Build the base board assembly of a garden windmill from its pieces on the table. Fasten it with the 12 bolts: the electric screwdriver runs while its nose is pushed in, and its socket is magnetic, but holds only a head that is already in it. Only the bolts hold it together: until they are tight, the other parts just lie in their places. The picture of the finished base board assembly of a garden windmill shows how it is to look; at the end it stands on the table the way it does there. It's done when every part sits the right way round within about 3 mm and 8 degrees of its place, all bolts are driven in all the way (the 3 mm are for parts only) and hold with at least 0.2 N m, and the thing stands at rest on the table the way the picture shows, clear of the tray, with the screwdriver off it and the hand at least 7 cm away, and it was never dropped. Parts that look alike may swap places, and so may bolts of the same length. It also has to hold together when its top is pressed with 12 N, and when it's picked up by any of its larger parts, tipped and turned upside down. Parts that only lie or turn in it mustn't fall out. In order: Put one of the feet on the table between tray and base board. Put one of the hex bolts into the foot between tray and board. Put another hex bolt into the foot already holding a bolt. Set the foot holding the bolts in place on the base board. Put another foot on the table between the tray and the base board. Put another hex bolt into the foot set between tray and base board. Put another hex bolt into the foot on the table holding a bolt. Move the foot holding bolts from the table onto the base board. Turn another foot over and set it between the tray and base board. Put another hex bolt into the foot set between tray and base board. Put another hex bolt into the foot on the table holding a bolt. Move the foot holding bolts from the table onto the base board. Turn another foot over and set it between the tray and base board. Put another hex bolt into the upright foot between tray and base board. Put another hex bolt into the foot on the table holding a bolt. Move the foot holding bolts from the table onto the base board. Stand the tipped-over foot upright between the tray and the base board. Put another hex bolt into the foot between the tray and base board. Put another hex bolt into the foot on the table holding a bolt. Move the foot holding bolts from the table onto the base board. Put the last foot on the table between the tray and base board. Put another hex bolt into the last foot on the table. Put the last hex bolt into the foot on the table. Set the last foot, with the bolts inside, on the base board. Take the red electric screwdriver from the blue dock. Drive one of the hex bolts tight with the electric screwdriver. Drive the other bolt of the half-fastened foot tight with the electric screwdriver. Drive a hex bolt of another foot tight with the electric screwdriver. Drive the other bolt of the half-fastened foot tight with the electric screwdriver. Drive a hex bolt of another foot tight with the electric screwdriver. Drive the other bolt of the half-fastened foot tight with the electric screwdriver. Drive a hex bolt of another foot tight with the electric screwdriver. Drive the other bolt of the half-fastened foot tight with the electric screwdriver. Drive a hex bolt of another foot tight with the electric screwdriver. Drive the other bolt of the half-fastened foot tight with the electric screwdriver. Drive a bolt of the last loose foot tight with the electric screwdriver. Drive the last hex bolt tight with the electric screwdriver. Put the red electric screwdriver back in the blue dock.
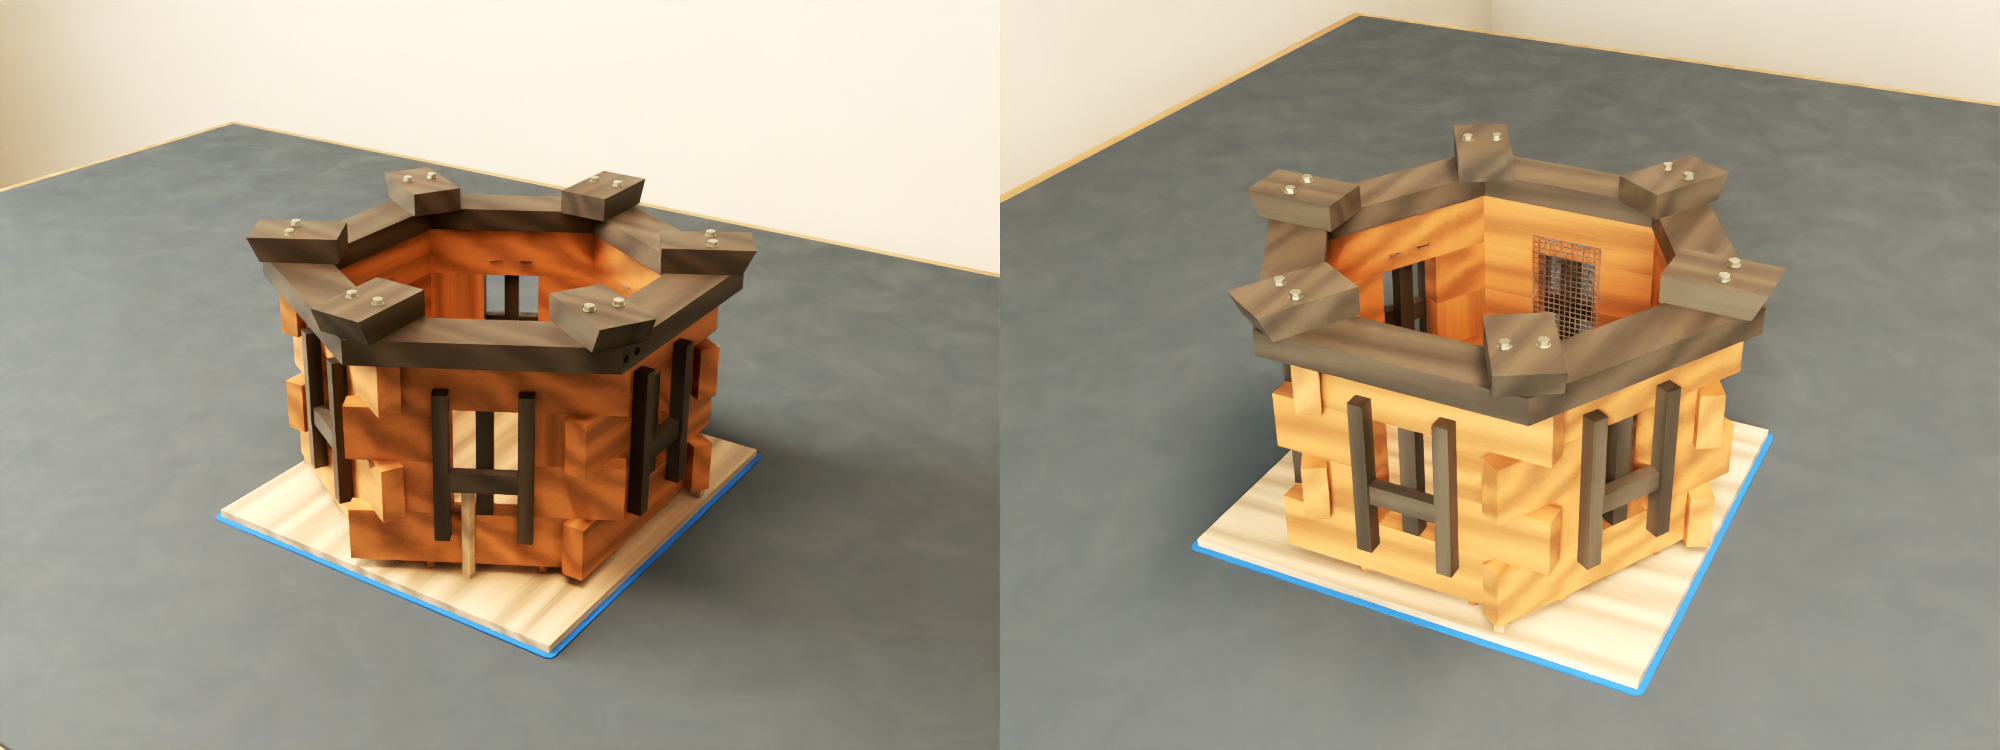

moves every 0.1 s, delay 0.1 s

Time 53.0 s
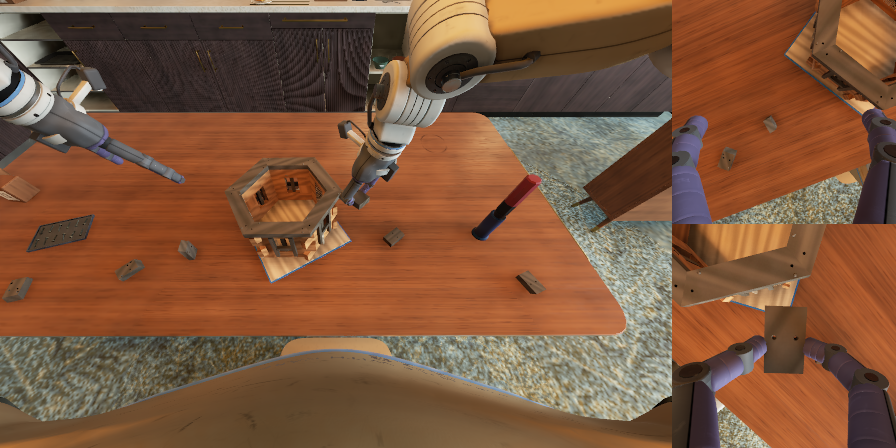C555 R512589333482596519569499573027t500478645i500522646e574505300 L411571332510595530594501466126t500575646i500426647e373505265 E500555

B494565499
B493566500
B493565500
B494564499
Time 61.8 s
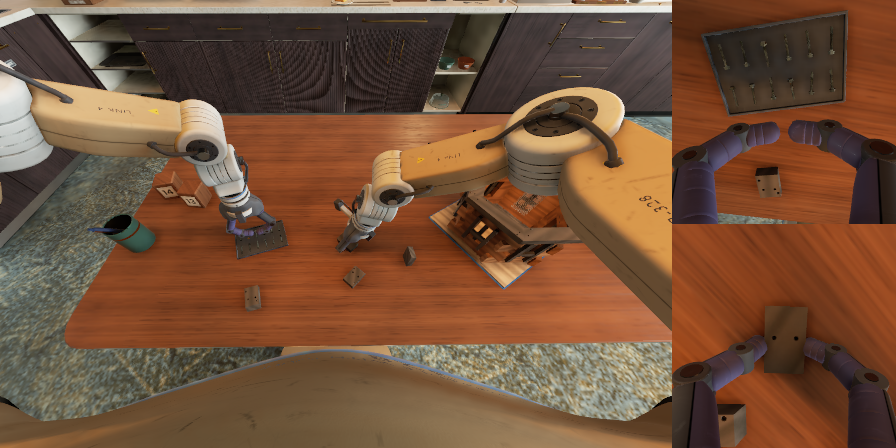C555 R510640334481596520568498573027t500479645i500522646e566540306 L447627330499600497598501522006t500512630i500489630e412528303 E500555

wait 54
Rt500518493i500472488 L501499499
Rt500505499i500491498 L501499500500498500500
R500498499t500499500i500501500 L502500501500496500500
R500494499t500497500i500503500 L503502502500493501500
R500487499t500495500i500505500 L504505503500490502500
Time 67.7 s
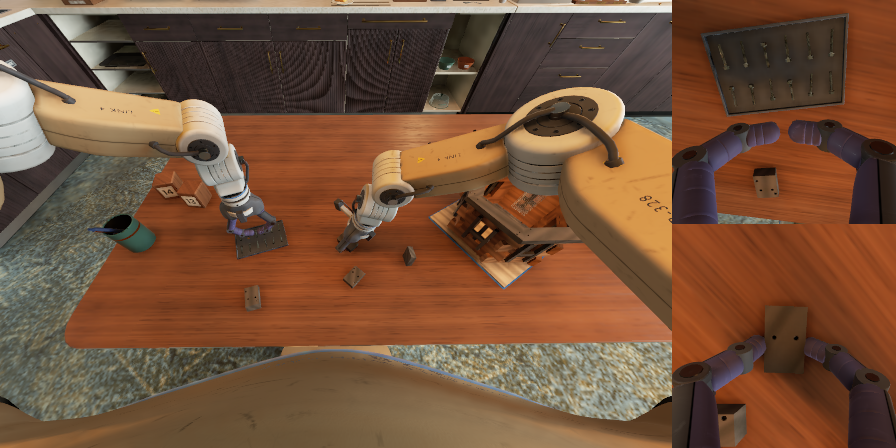C555 R510639334481596520568498573032t500476646i500525646e566539306 L448628331499600497596502527006t500512630i500489630e413529303 E500555

R500475499t500491500i500508500 L505509504500489502500
R501465499 L505513504500490502500
R502456499i500504500 L503516502
R504451499t500499500 L501517500
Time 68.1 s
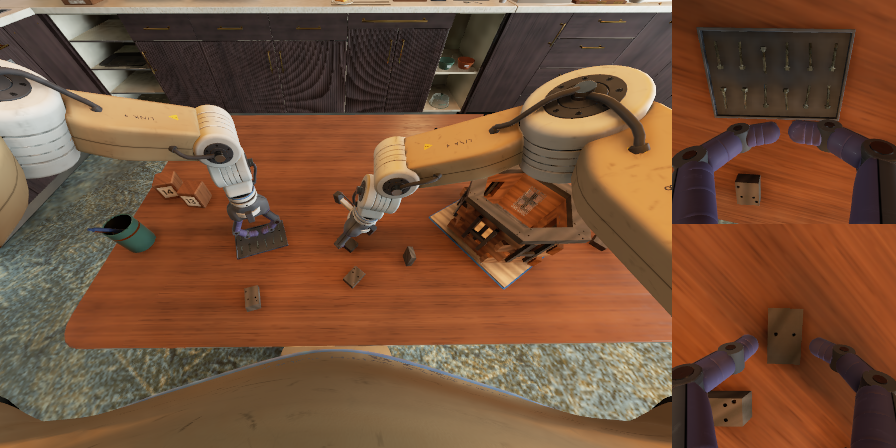C555 R510626334481596520568498573047t500468646i500532646e568530305 L449633333497600496592504539006t500512630i500489630e418534305 E500555

R505450499500500500500 L500512499
R506453501 L500506499
R505456500
R503462499
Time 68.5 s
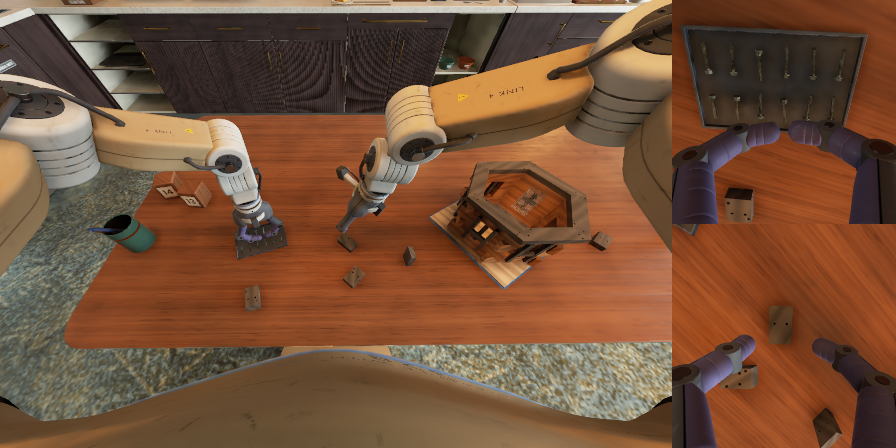C555 R512609334481596521568498573048t500468646i500532646e573517303 L449637333497600496592504539006t500512630i500489630e418536305 E500555

R502473499
R502483499
R501492499
R501496499
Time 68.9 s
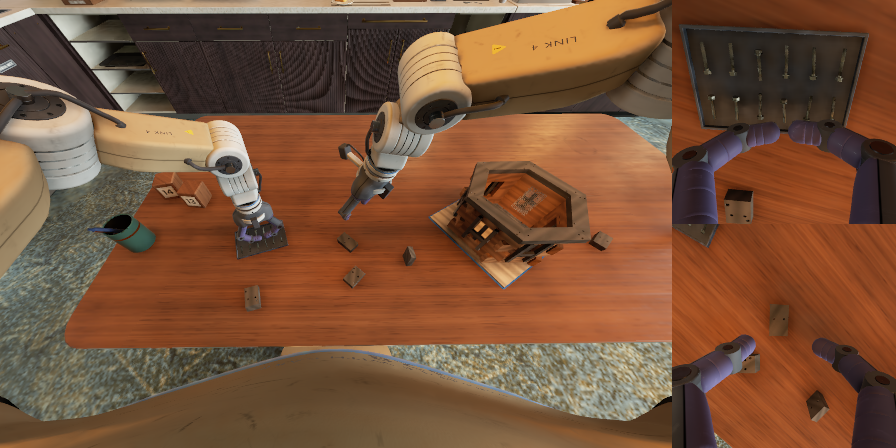C555 R512600334481596520568498573048t500468646i500532646e574512302 L449637333497600497592504539006t500512630i500489630e418536305 E500555

hold
hold
R500499498
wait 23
L500500499
L500502500
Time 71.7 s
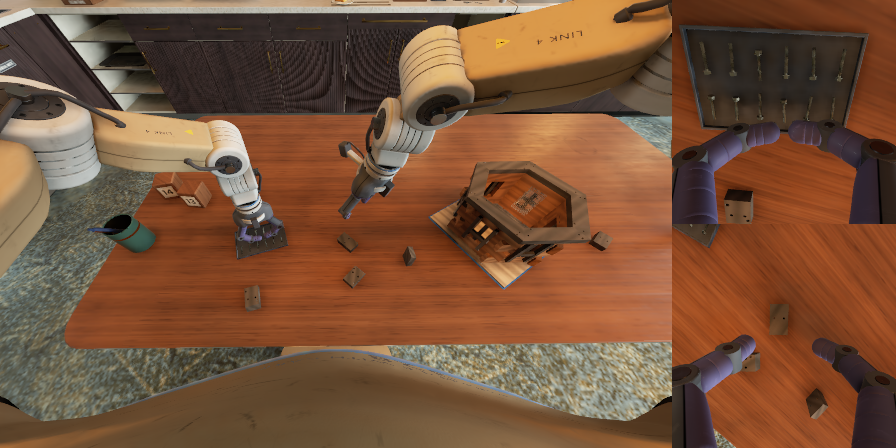C555 R512599334481596520568498573048t500468646i500532646e574512302 L449638333497600497592504539006t500512630i500489630e418536305 E500555

L500503500
L500504500
L500504500
L500504500
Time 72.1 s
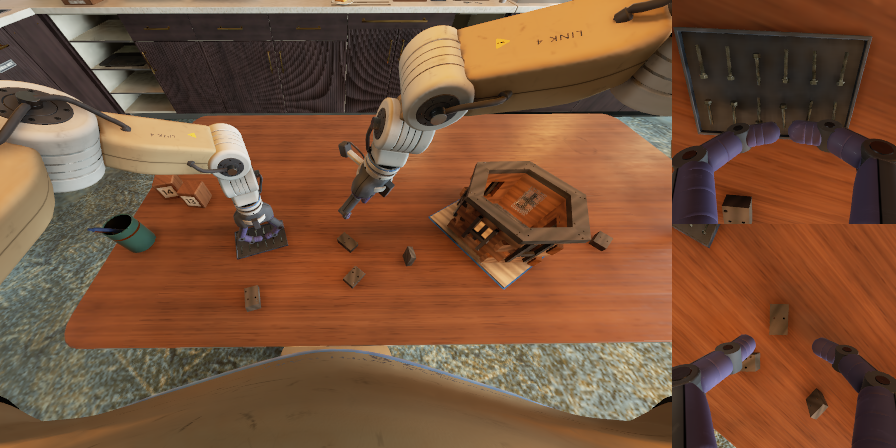C555 R512599334481596520568498573048t500468646i500532646e574512302 L449640334497600497592504539006t500512630i500489630e419538305 E500555

L500504499
L500505499
L500505499
L500504499
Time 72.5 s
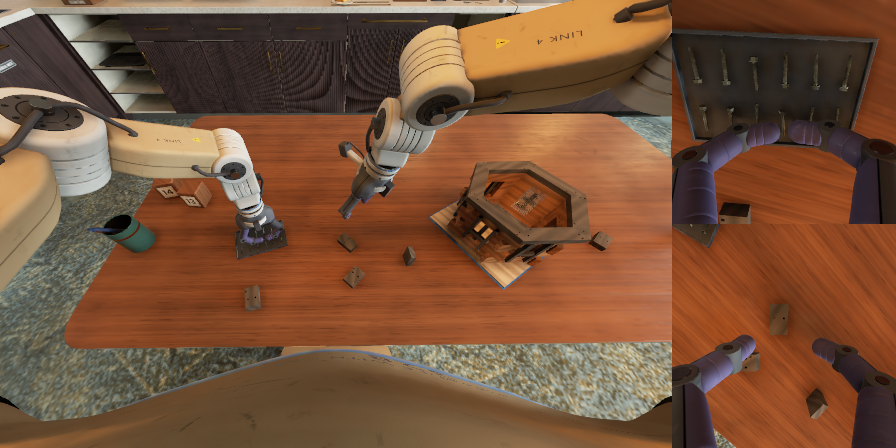C555 R512599334481596520568498573048t500468646i500532646e574512302 L449642334497600497592504539006t500512630i500489630e420540305 E500555

L500504499
L500504499
L500504499
L500505499
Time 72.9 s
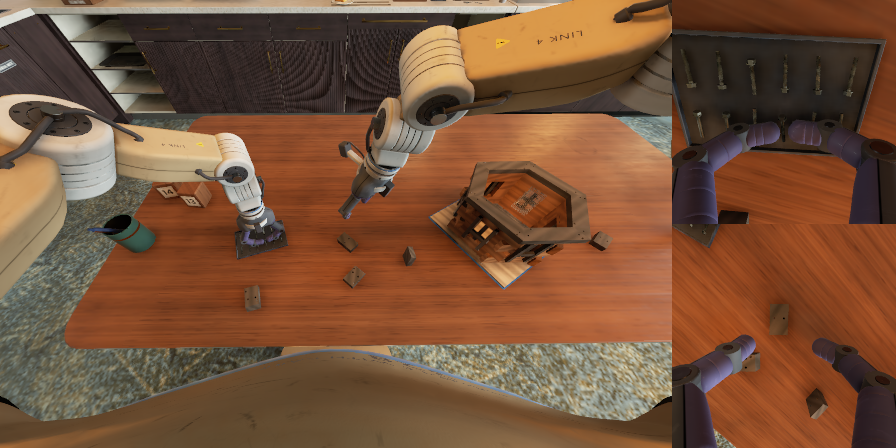C555 R512599334481596520568498573048t500468646i500532646e574512302 L449645334497600497592504539006t500512630i500489630e420541305 E500555

L500504499
L500502498
L500498498
hold
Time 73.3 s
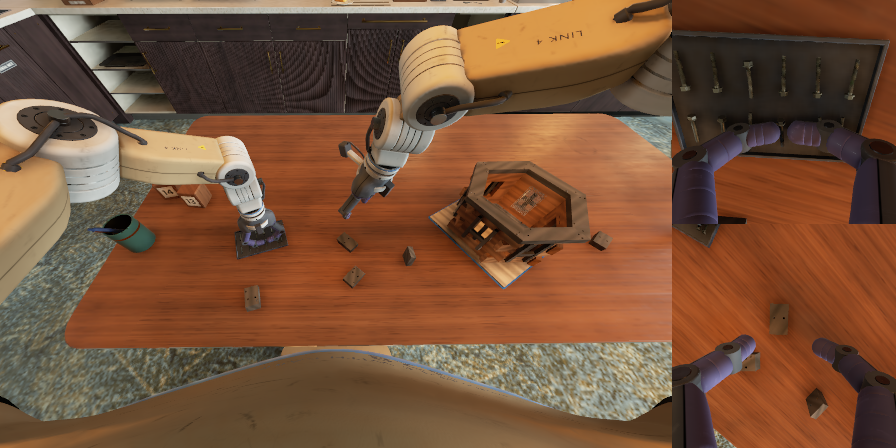C555 R512599334481596520568498573048t500468646i500532646e574512302 L449645334497600497592504539005t500511630i500489630e420542305 E500555

L500498499t500501501
hold
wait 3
Lt500495500i500505500
hold
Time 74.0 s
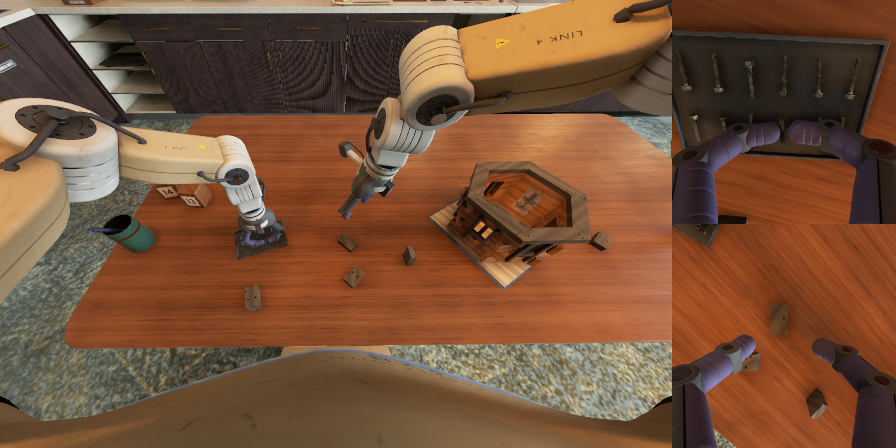C555 R512599334481596520568498573048t500468646i500532646e574512302 L449645334497600497592504539005t500511630i500489630e421542305 E500555

Li500505500
Lt500500499i500501500
L500499498500501500500t500499498i500503497
Lt500498498i500504497
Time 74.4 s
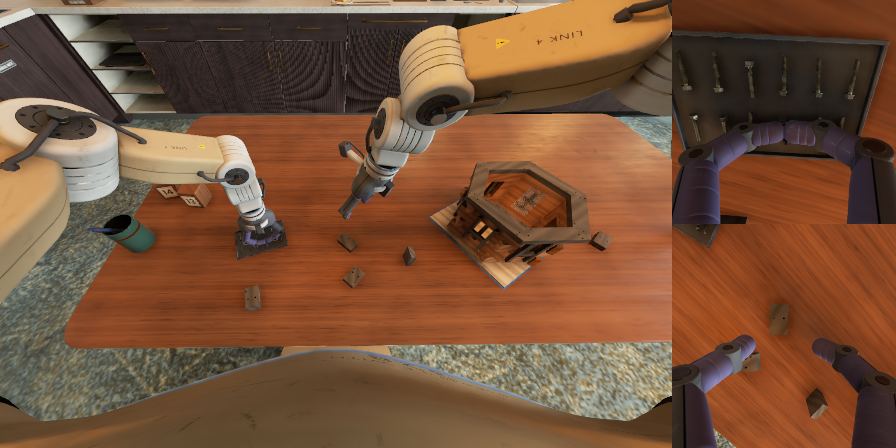C555 R512599334481596520568498573048t500468646i500532646e574512302 L449645334497600497592504539000t500507630i500493631e421542305 E500555

Li500504498
L500499499t500497499i500505498
Li500506497
Lt500496498
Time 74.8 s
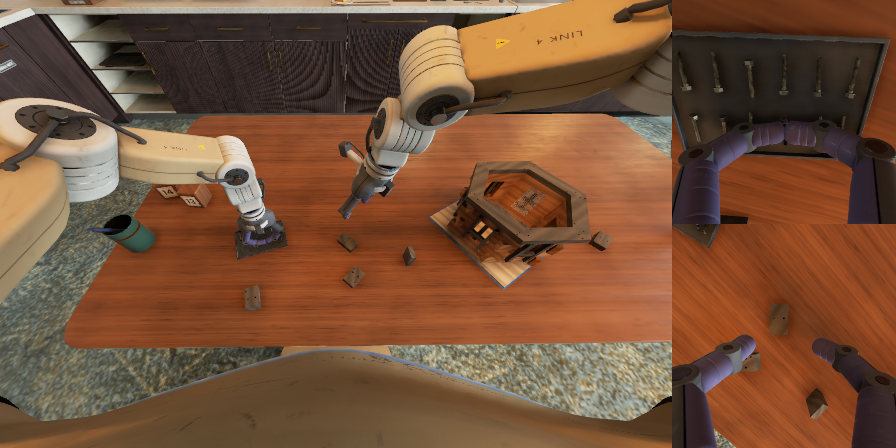C555 R512599334481596520568498573048t500468646i500532646e574512302 L449645334497600497592504538000t500507629i500493630e421542305 E500555

L500500499i500507496
hold
L500499499
hold
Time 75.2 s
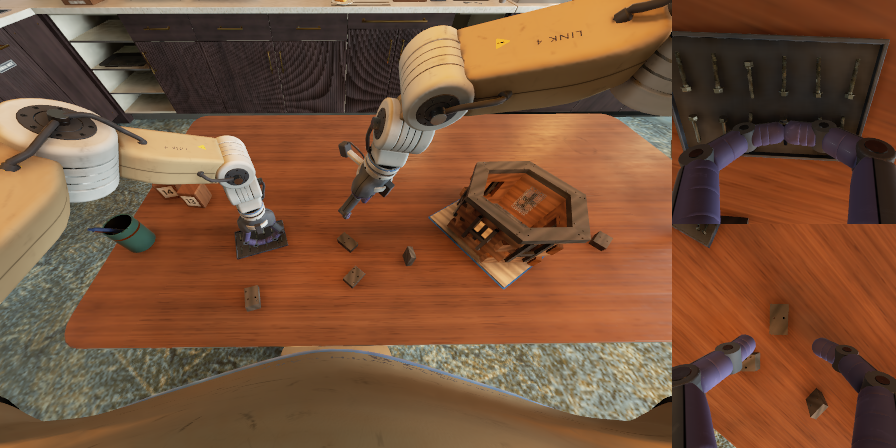C555 R512599334481596520568498573048t500468646i500532646e574512302 L449645334497600497592504538000t500507629i500493630e421542305 E500555

hold
hold
hold
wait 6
Le499509499
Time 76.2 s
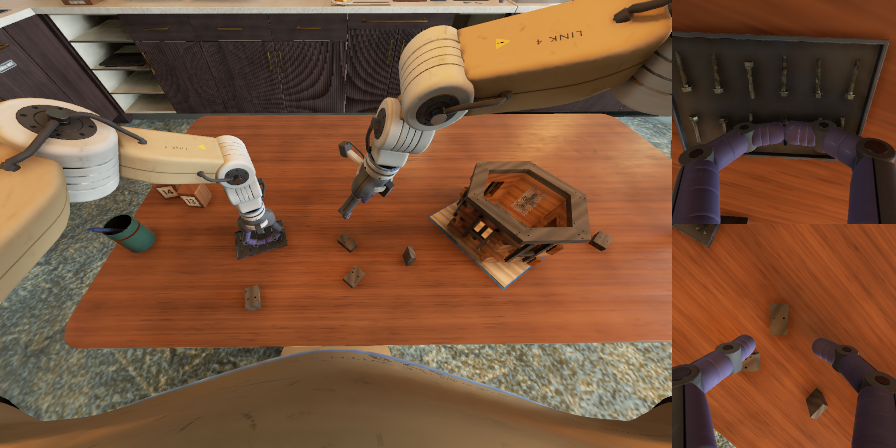C555 R512599334481596520568498573048t500468646i500532646e574512302 L449645334497600497592504538000t500507629i500494630e421542305 E500555

L500498498
L500492498
L500486499
L500483499
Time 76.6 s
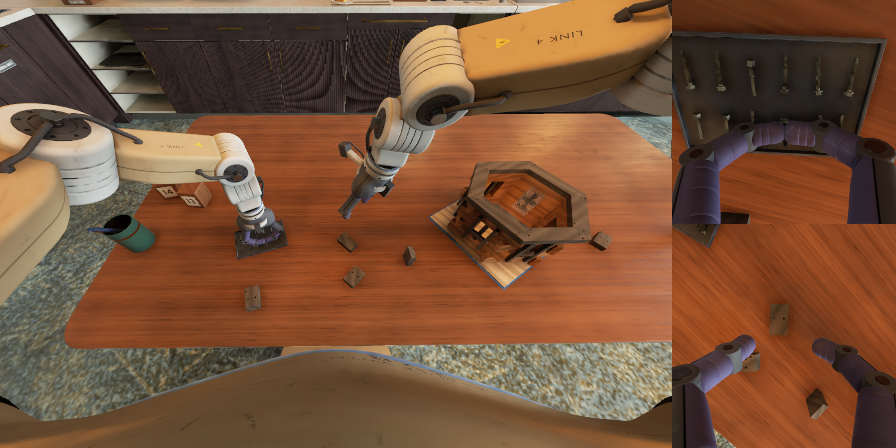C555 R512599334481596520568498573048t500468646i500532646e574512302 L449643334497600497592504538000t500507629i500494630e419542304 E500555

L500485498
L500490498
hold
L501498499
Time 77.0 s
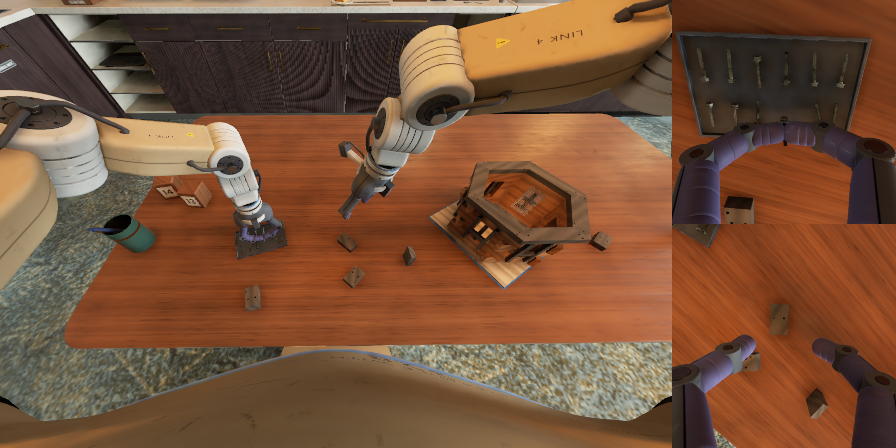C555 R512599334481596520568498573048t500468646i500532646e574512302 L449639334497600497592504538000t500507629i500494630e418540304 E500555

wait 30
Li500507495
hold
hold
hold
hold
hold
hold
hold
hold
hold
hold
hold
hold
L500498498
R501496499 L501493498
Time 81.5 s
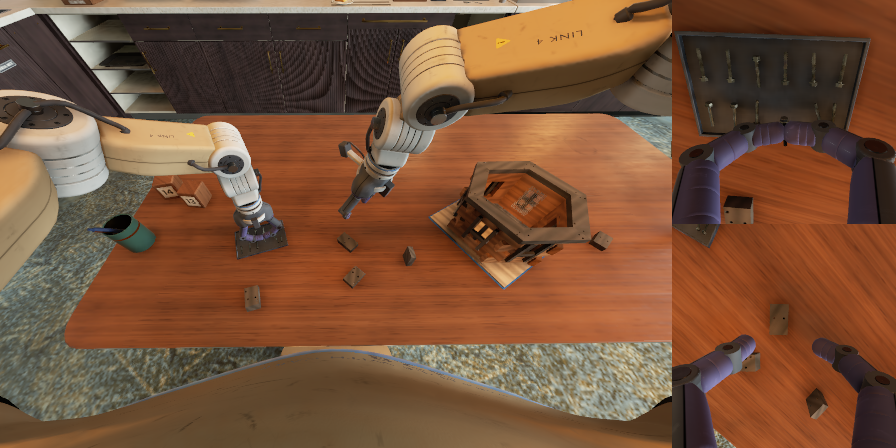C555 R512599334481596520568498573048t500468646i500532646e574512302 L449639334497600497592504538000t500507629i500494630e418539305 E500555

R502492499 L502487498500499500500
R502485499 L505487499501490498500
R503479499 L508490499502480496500
R504472499 L511494499502473495500
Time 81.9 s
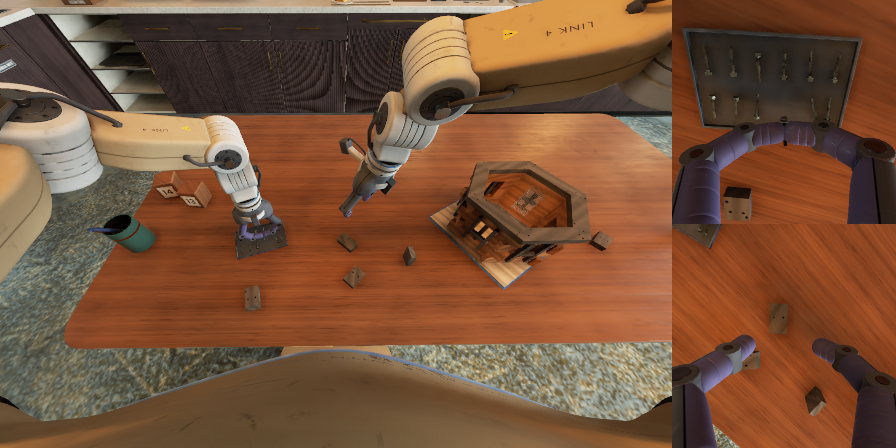C555 R513595334481596520568498573048t500468646i500532646e575509301 L450635334499600497588502547000t500507629i500494630e416538304 E500555

R504467499 L513496499502469494500
R504469499 L515497499502468493500
R504474499 L514497499501468492500
R503481499 L514496500500468491500
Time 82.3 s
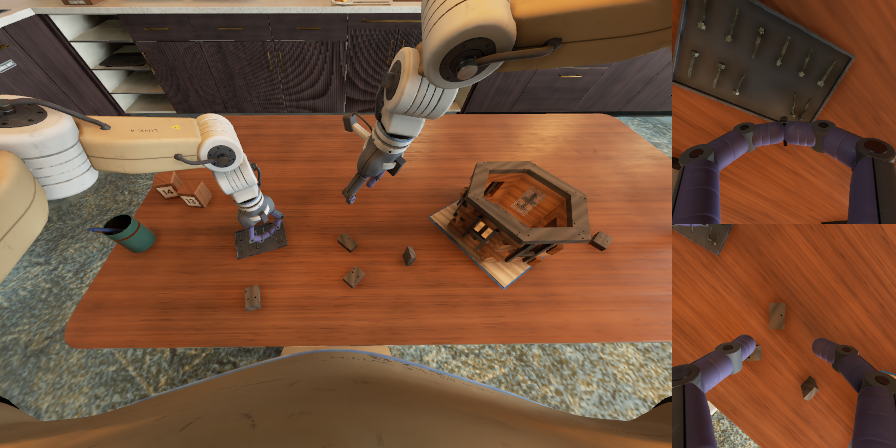C555 R514583334481596520568498573048t500468646i500532646e577502298 L456634334508600502560493580000t500507629i500494630e412541303 E500555

R502487499 L515497499499468491500
L515497500498469491500
L515497500498469491500
L515498500497469491500
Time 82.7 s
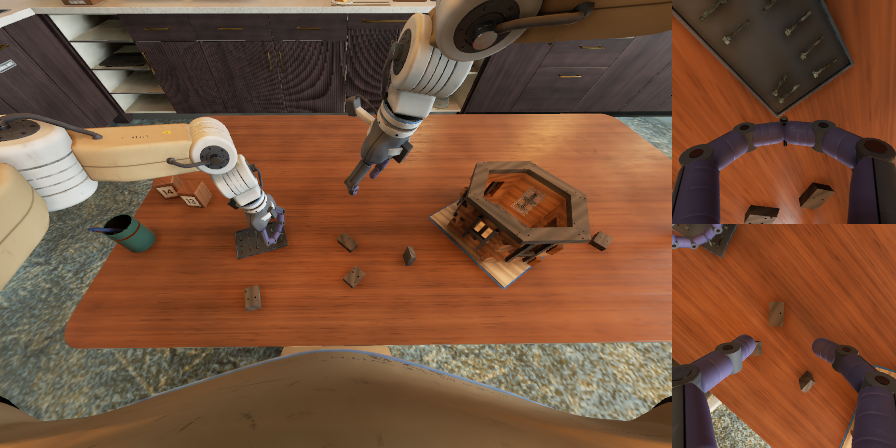C555 R515579334481596520568498573048t500468646i500532646e578500297 L463633334519598507517490598000t500507629i500494630e409546302 E500555

L516498500496468490500
L516498499495469490500
L515498499495469489500
L515498500494470489500
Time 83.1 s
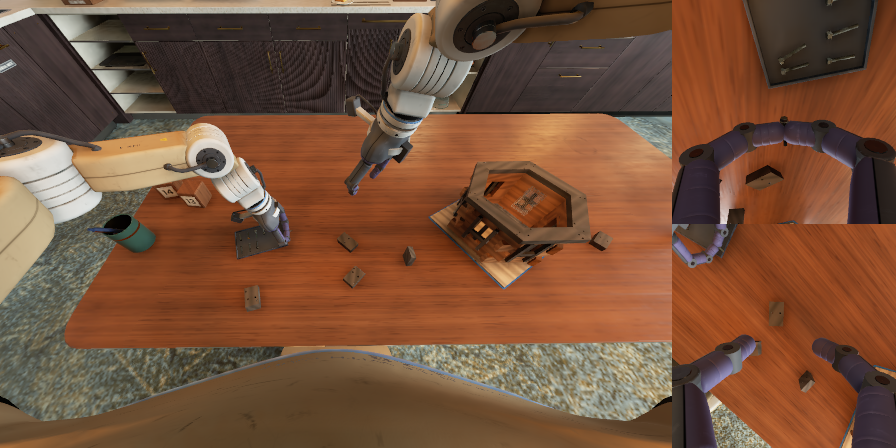C555 R515579334481596520568498573048t500468646i500532646e577501297 L470633335528595512472497596000t500507629i500494630e407551300 E500555

L515498500493470489500
L515497500493470489500
L516497499492470488500
L516498499491471488500
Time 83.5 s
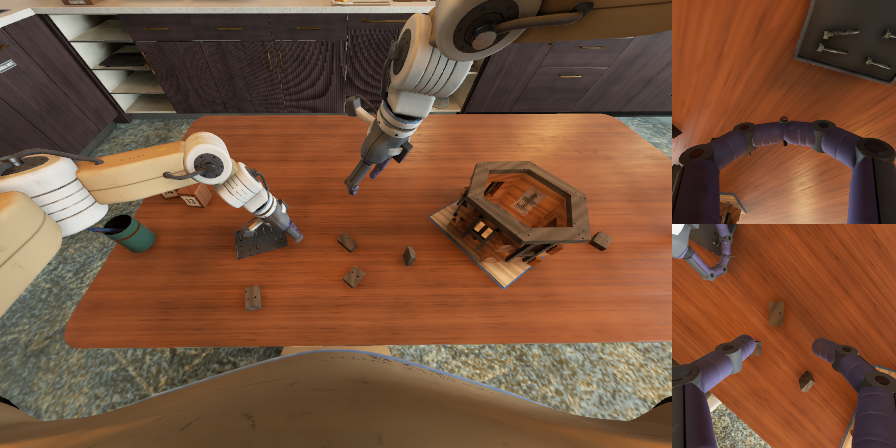C555 R515579334481596520568498573048t500468646i500532646e577501297 L476632335537591517434513574000t500507629i500494630e406557298 E500555

L515499499490471487500e499512495
L515499499490471487500t500497499
L514498499490472487500i500508495
L515498498489473487500
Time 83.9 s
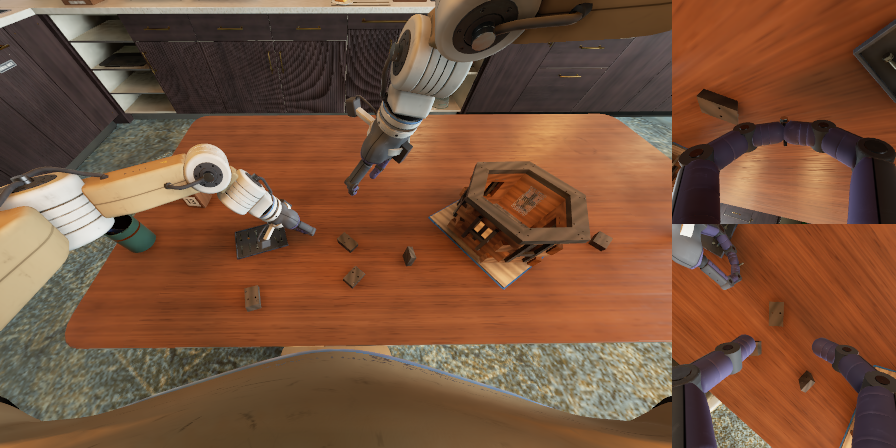C555 R515580334481596520568498573048t500468646i500532646e577501297 L484632336546586522414537534000t500507629i500494630e405562295 E500555

L516498499487473486500
L516498500487473485500
L516498500486473485500
L515497500486474486500
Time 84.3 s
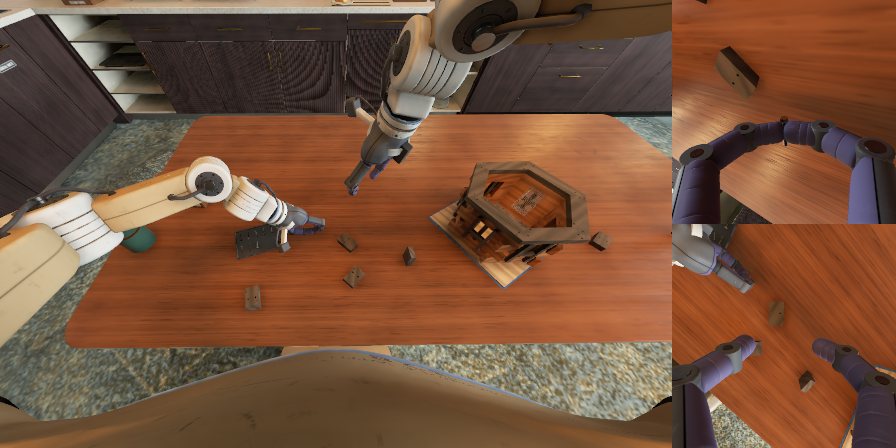C555 R515580334481596520568498573048t500468646i500532646e577501297 L489632336553581525417555497000t500507630i500494630e405569292 E500555

L515497500485474485500
L515497500485475485500
L515498500485476484500
L515498500484477484500
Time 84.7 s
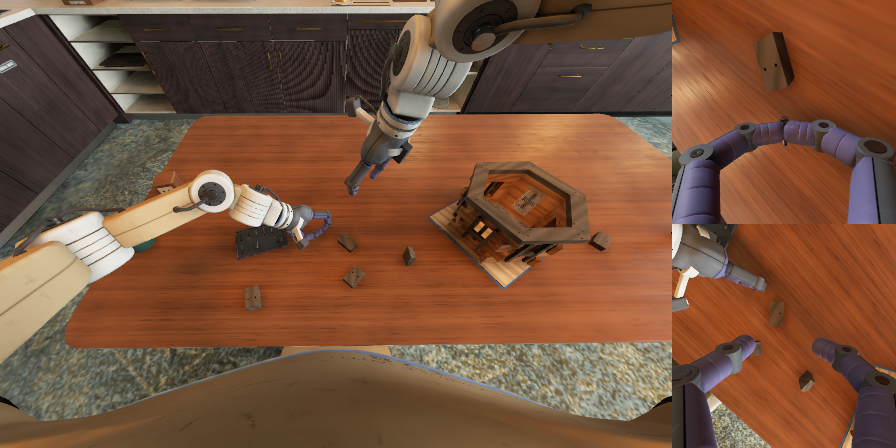C555 R515580334481596520568498573048t500468646i500532646e577501297 L496631337559575528438565456000t500507630i500494630e407576288 E500555

L515498499483477484500
L515497499483478484500e506514492
L515498499482478484500
L516497499481479483500
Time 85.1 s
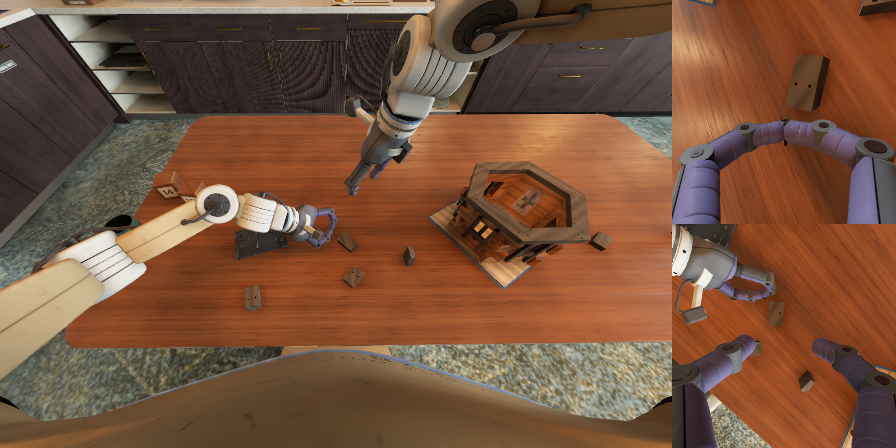C555 R515580334481596520568498573048t500468646i500532646e577501297 L502630338566568531473560425000t500507630i500494630e409583284 E500555

L515497499481480484500
L515498500481480483500
L514498500480480483500
L514500499480481482500
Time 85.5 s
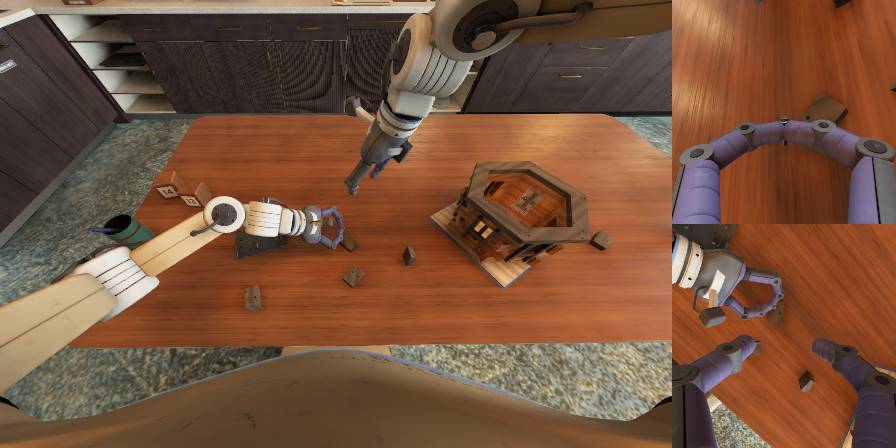C555 R515579334481596520568498573048t500468646i500532646e577501297 L508630338572561533510538408000t500507630i500494630e413589279 E500555

L513502499480482483500
L512506500482485485500
L511510500485488487500
L507513500492493492500
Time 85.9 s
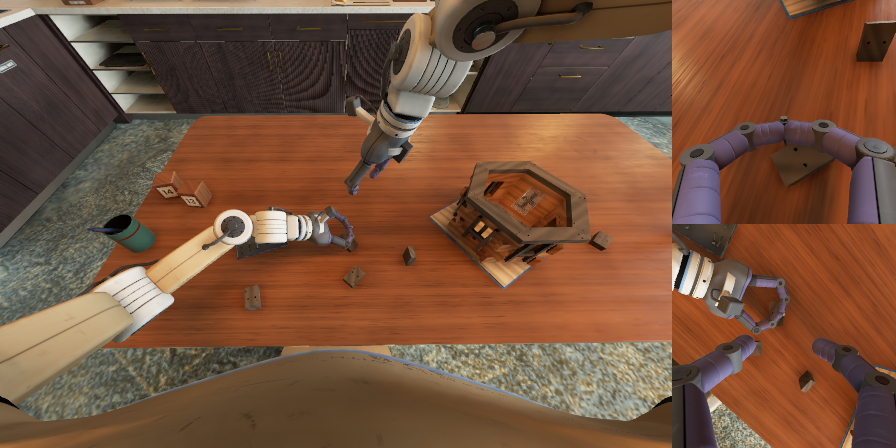C555 R515579334481596520568498573048t500468646i500532646e577501297 L513632338577553535537506407000t500507630i500494630e419595274 E500555

L503513499
L500508499
L500502498500500501500
hold
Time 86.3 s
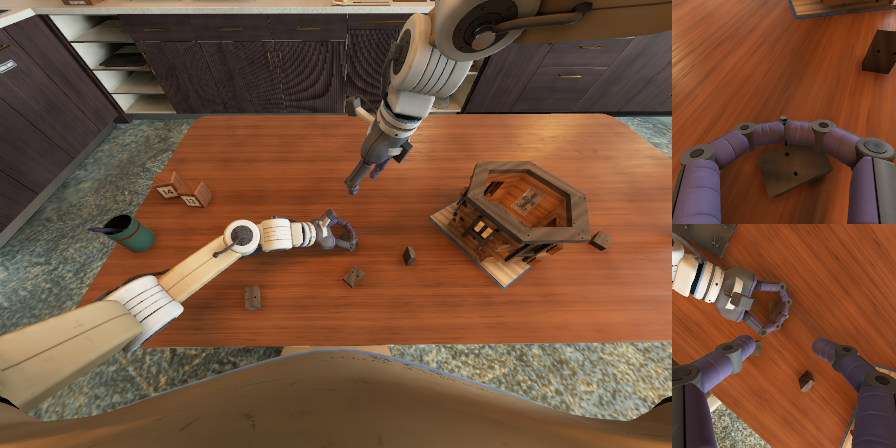C555 R515579334481596520568498573048t500468646i500532646e577501297 L514637339578551535541500409000t500507630i500494630e421596272 E500555

hold
hold
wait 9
L500500499
L498501498
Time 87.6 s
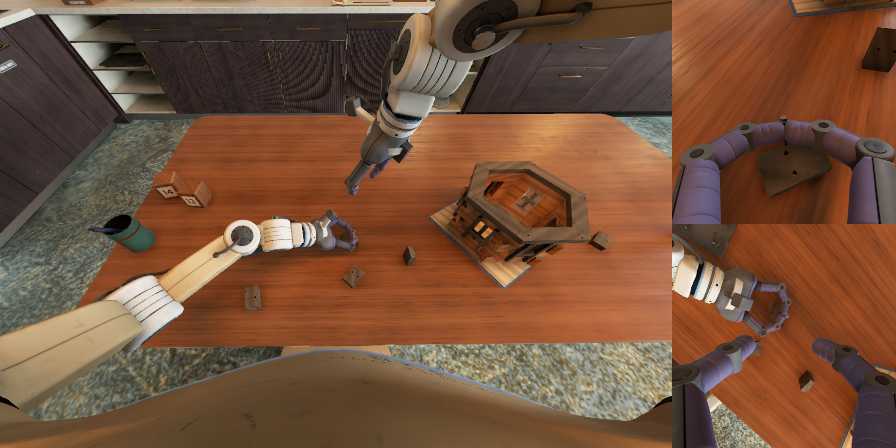C555 R515579334481596520568498573048t500468646i500532646e577501297 L514637338578552535541500409000t500507630i500494630e421596273 E500555

L497501497
L498501497i500508494
L499501498
hold
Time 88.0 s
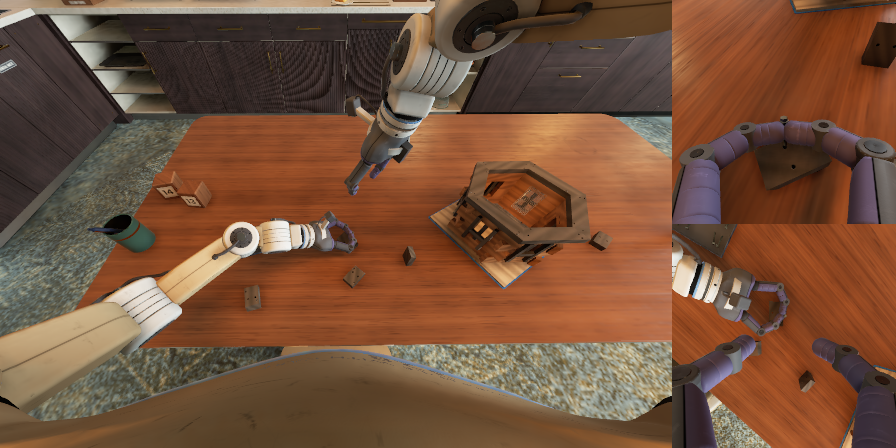C555 R515579334481596520568498573048t500468646i500532646e577501297 L513638338578552535541500409000t500507630i500494630e420596272 E500555

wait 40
L500499499
L500501500
L500503500501500499500
L500502499502500496500
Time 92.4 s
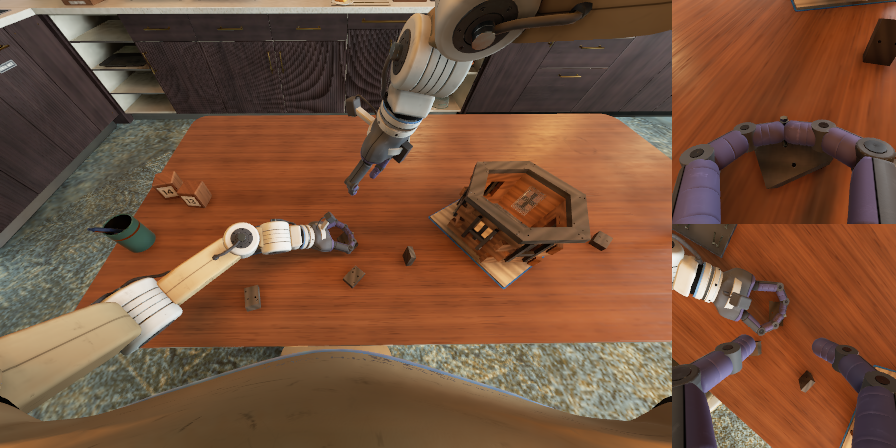C555 R515579334481596520568498573048t500468646i500532646e577501297 L513639338578551536541500409000t500507630i500494630e420597272 E500555

L499500498503500493500
L498500498504500491500
L498500498505500490500
L499500498505500489500
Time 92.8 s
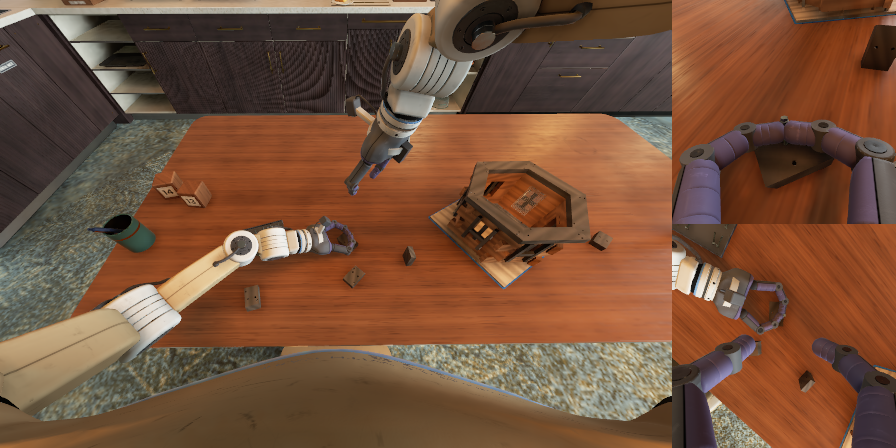C555 R515579334481596520568498573048t500468646i500532646e577501297 L513639338584540538541500409000t500507629i500494630e420598268 E500555

L499501498506500488500
L498502498506500487500
L498502498505500488500t500498499i500506496
L499501498503499493500t500499500i500501499
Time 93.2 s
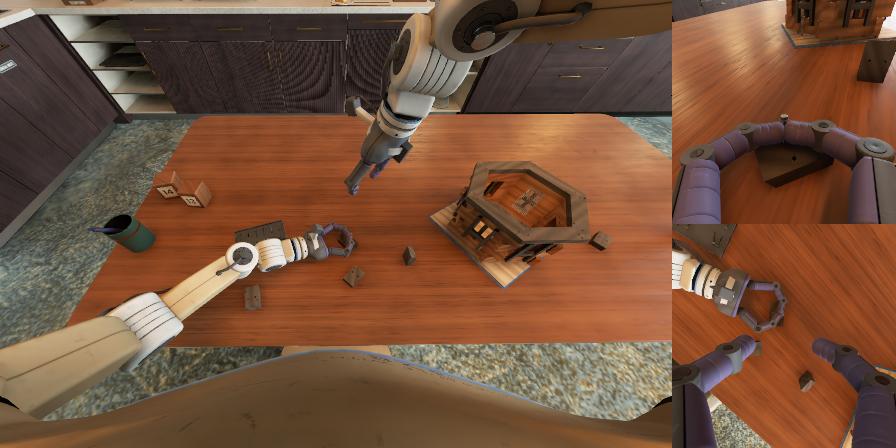C555 R515579334481596520568498573048t500468646i500532646e577501297 L512640338589522540541500409000t500507629i500494630e422600266 E500555

L500499499t500502500i500498500
R500498498 Lt500504500i500496500
Lt500507500i500493500
Lt500507500i500492500
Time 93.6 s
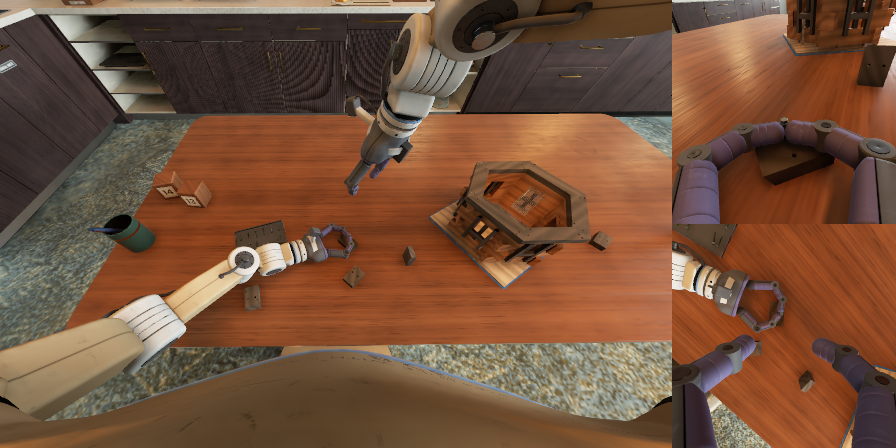C555 R515579334481596520568498573048t500468646i500532646e577501297 L512640338589520541542500409004t500511630i500490630e422600266 E500555

hold
hold
Li500499501
hold
L499497498
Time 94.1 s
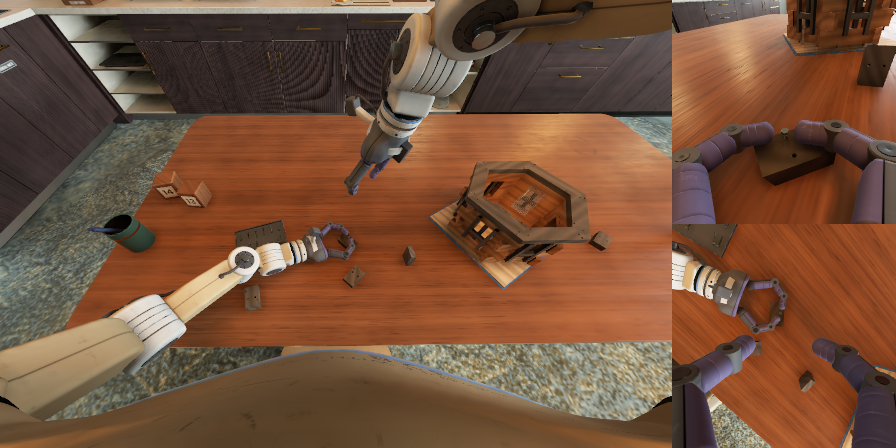C555 R515579334481596520568498573048t500468646i500532646e577501297 L512640338589520541542500409015t500516630i500485631e422600266 E500555

L495494496
L490488494501501501500
L484479493503501505500e474497496
L480475494506502511500
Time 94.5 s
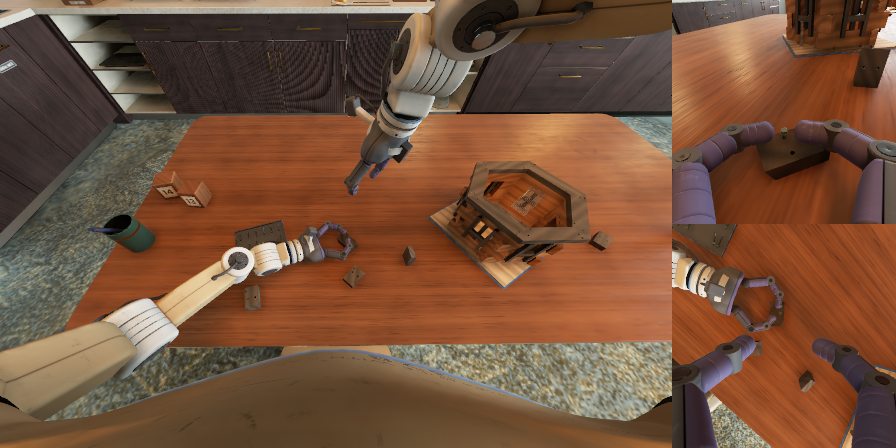C555 R515579334481596520568498573048t500468646i500532646e577501297 L507634336588524541541504409015t500516630i500485631e416600263 E500555

L474482496509505519500
L469491498512508525500t500499501i500501500
L466494499513510529500
L466495499513512530500t500499500i500502499
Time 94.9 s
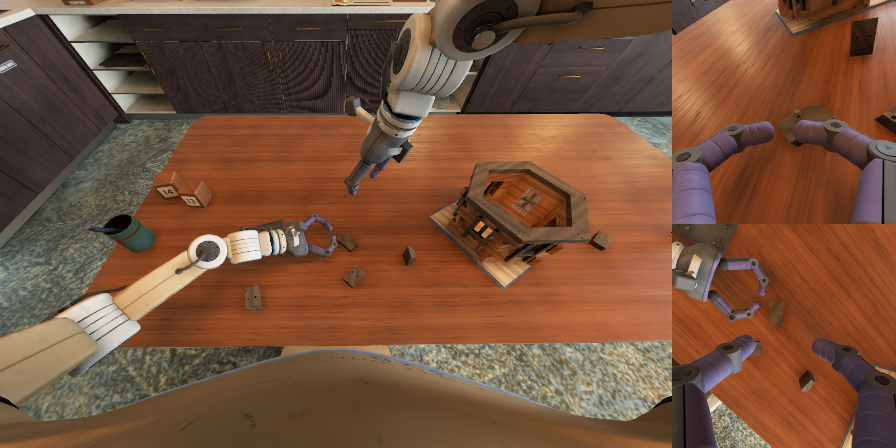C555 R515579334481596520568498573048t500468646i500532646e577501297 L496631335581544538528528408013t500515630i500485631e402593266 E500555

L466496499511514530500i500501500
L467497499510515529500i500501499
L468497499509517528500t500498499i500504498
L469497499507519527500t500496498i500506497
